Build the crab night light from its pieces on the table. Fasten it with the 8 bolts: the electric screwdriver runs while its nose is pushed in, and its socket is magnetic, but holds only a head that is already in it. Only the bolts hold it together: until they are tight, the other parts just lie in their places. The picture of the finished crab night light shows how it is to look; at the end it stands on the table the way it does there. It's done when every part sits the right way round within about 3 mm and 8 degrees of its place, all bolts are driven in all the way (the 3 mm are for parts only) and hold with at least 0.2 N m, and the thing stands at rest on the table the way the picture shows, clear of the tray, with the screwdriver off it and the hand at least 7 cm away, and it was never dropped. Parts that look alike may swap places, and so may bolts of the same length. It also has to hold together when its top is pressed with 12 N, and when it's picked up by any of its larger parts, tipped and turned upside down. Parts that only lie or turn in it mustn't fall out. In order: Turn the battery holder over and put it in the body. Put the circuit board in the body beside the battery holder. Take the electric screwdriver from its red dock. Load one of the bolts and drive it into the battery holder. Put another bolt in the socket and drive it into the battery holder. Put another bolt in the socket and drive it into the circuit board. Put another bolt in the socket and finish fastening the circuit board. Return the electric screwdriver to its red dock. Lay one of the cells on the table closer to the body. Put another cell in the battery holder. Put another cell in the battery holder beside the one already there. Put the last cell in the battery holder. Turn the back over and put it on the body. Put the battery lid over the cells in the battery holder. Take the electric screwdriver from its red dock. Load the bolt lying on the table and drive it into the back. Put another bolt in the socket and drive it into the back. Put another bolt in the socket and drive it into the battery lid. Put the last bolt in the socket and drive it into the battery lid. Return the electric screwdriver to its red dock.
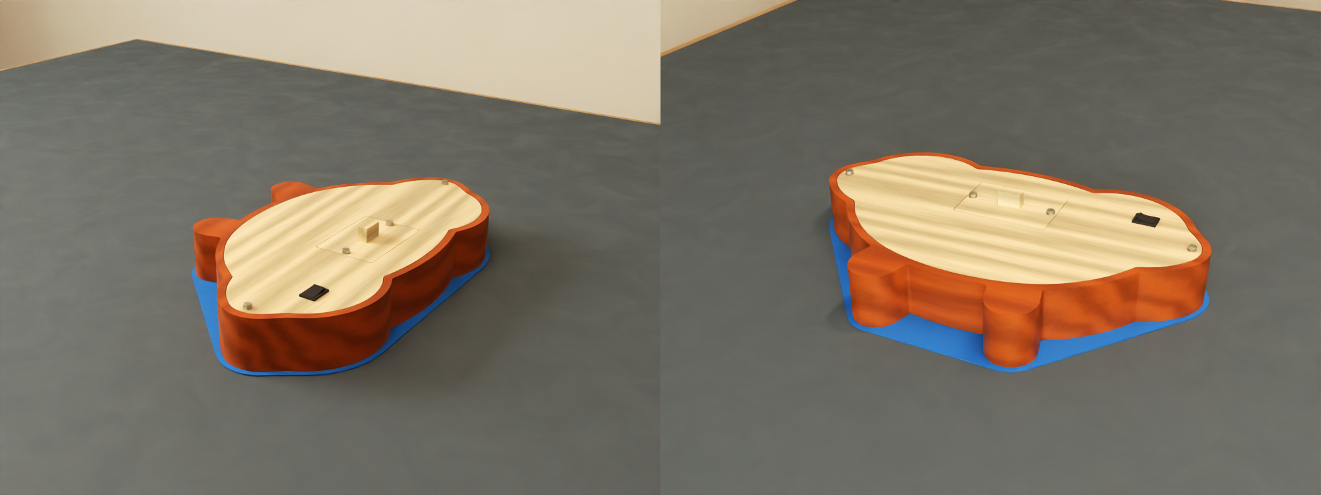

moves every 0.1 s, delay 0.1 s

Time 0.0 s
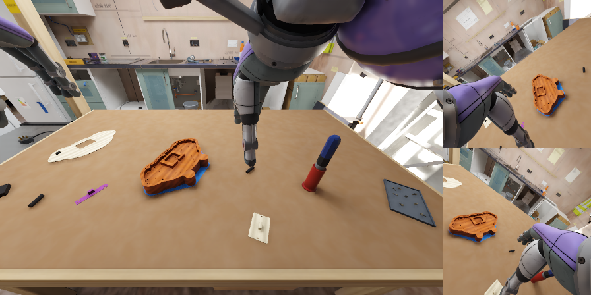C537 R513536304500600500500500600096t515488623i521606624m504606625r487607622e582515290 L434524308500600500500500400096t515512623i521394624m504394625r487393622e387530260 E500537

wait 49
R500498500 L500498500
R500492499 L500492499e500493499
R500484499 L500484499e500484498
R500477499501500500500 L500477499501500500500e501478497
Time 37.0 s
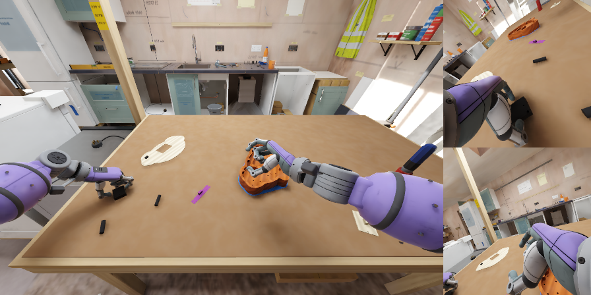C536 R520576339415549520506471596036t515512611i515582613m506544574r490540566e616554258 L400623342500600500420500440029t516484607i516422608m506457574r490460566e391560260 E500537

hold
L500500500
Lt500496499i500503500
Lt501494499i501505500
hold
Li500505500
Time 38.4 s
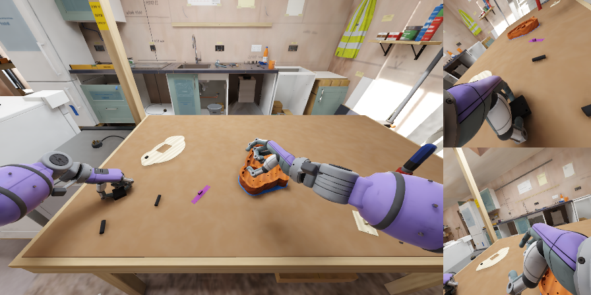C536 R520576339415549520506471596036t515512611i515582613m506544574r490540566e616554258 L400624342500600500420500440022t517479606i517428607m506457570r490460562e392561261 E500537

Lm500500497r500499497
Lm500500497
Lm500500497r500499497
Lm500500497r500499498
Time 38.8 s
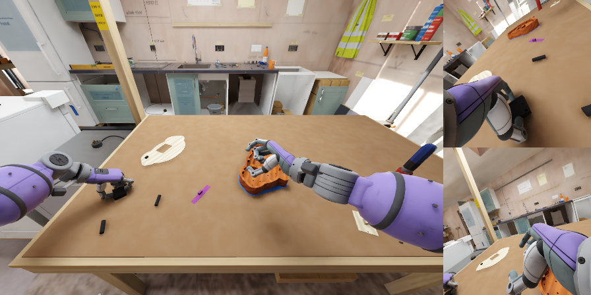C536 R520576339415549520506471596036t515512611i515582613m506544574r490540566e616554258 L400624342500600500420500440022t517479607i517428608m506457566r490459558e392561261 E500537

Lm500499498
Lr500499499
Lm500499499r500499499
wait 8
E500502
E500516
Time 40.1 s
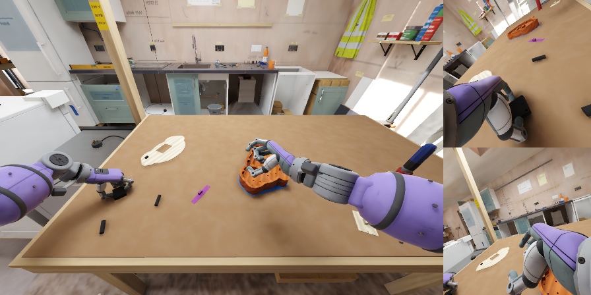C536 R520576339415549520506471596036t515512611i515582613m506544574r490540566e616554258 L400624342500600500420500440022t517479607i517428608m506455563r490457556e392561261 E500537

E500538
E500554
E500549
hold
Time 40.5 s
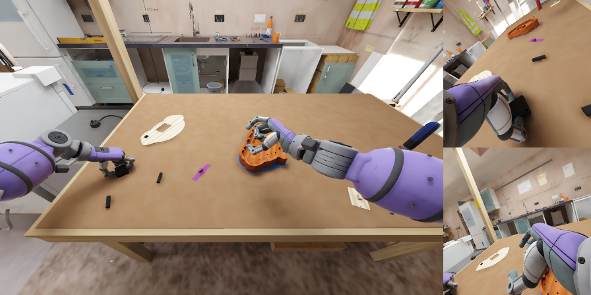C544 R517580339415549521507471596036t515512611i515582613m506544574r490540566e612559257 L397629343500600500420500440022t517479607i517428608m506455563r490457556e388565262 E500546

hold
hold
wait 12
Lt501495499
L500498500
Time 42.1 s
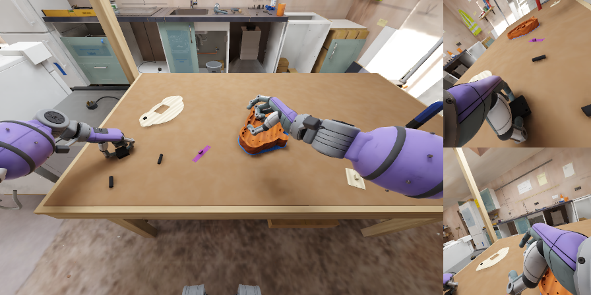C551 R519575339415549520506471596036t515512611i515582613m506544574r490540566e615553258 L399623342500600500420500440022t517479607i517428608m506455563r490457556e391560260 E500550

L500494500
L500487500
L501479499
L503476499499499499500
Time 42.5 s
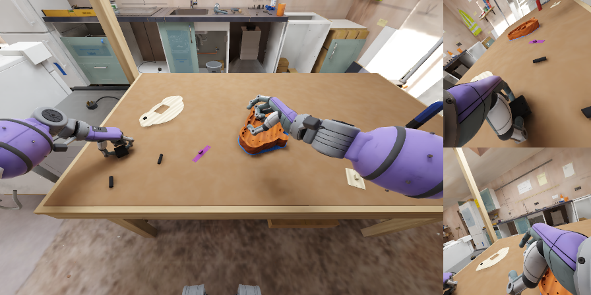C550 R518574340416549522508471596036t515512611i515582613m506544574r490540566e613553257 L399620344500600500419500441022t517479607i517428608m506455563r490457556e388558262 E500550

L507479500495497498500
L513485501491496496500
L519488502488494495500
L522492502486493495500t500495498
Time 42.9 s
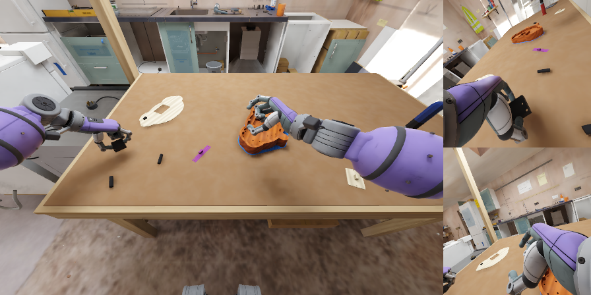C550 R519574340416549522508471596036t515512611i515582613m506544574r490540566e613553257 L402611344503600493422498438022t517479607i517428608m506455563r490457556e387555263 E500550

L523493502484492494500
L524494502484492494500
L524495502485492494500t500496499i500505499
L524495502485492494500
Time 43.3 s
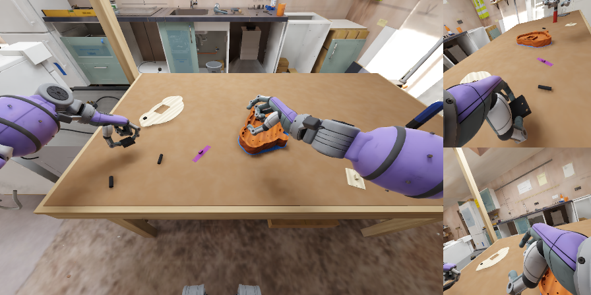C551 R519575339415549520506471596036t515512611i515582613m506544574r490540566e615554258 L411608342513596475429491430022t517479606i517428608m506455563r490457556e394555268 E500550

L525495502485492494500
L524495503485493494500
L523495502485493494500
L525495502485492494500
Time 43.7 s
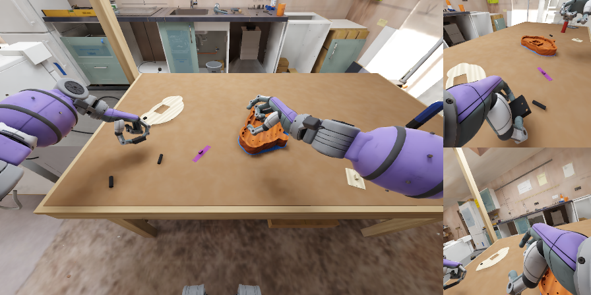C551 R519575339415549520506471596036t515512611i515582613m506544574r490540566e615553258 L424606342526585455437480425022t517479606i517428608m506455563r490457556e401555275 E500550

L523495501485492495500
L523494501485492494500
L523495501485492494500
L522495501485493494500
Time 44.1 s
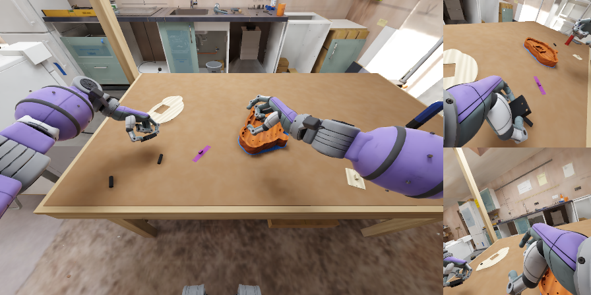C550 R518574340416549522508471596036t515512611i515582613m506544574r490540566e613553257 L434602344539570440442468425022t517479606i517428608m506455563r490457556e407555283 E500550

L523496501485493494500
L523497500486492495500
L524496500485492494500
L524495499485492494500
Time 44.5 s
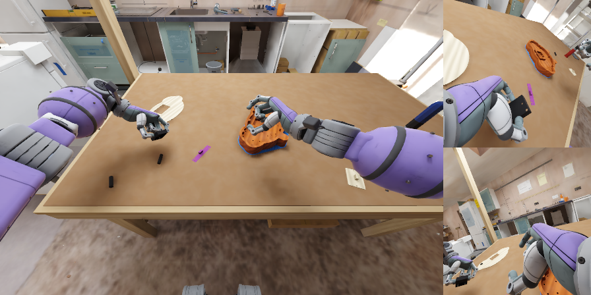C551 R519575339415549520506471596036t515512611i515582613m506544574r490540566e615553258 L444600343551554433448457426022t517479606i517428608m506455563r490457556e415556286 E500550

L524496499485492494500e507503503
L524497499485492494500
L523495500485492494500
L524496500485492494500
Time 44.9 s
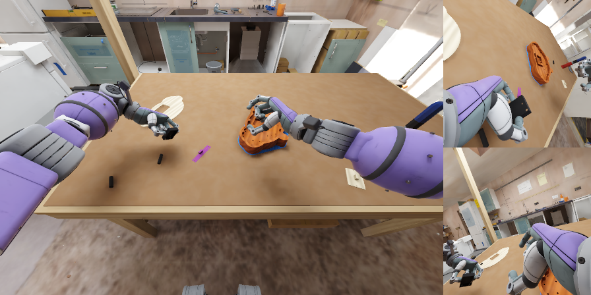C551 R519575339415549520506471596036t515512611i515582613m506544574r490540566e615553258 L456597342565530430453444432022t517479606i517428608m506455563r490457556e419557287 E500550

L524496500485492494500
L524496499485492494500
L524495499485492494500
L524496499485492494500
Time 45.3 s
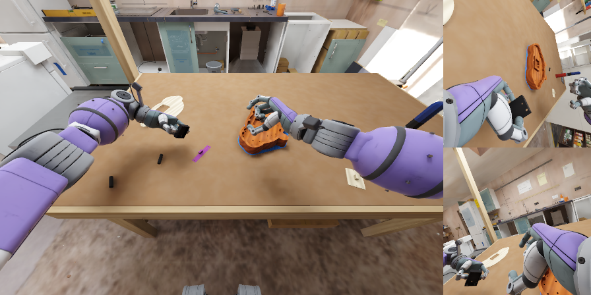C551 R519575339415549520506471596036t515512611i515582613m506544574r490540566e615554258 L467595342575508434455433441022t517479606i517428608m506455563r490457556e421562286 E500550

L524496499485492494500
L523496499485492494500
L523496499485492494500
R497502500 L524496499485492494500
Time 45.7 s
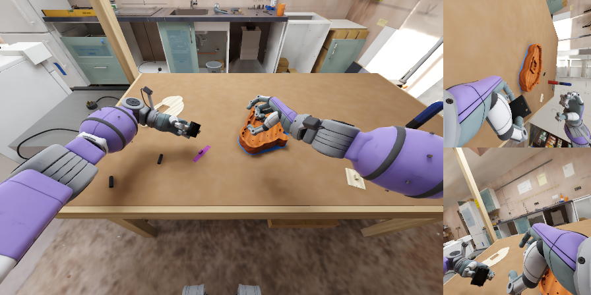C551 R519575339415549520506471596036t515512611i515582613m506544574r490540566e615554258 L476592342581489443455426450022t517479606i517428608m506455563r490457556e421567283 E500550

R492505502 L524495499486492494500e497511492
R486509503501500500500 L524495499485492494500
R481512504 L524495498485492494500
R479512505 L524495497486493494500
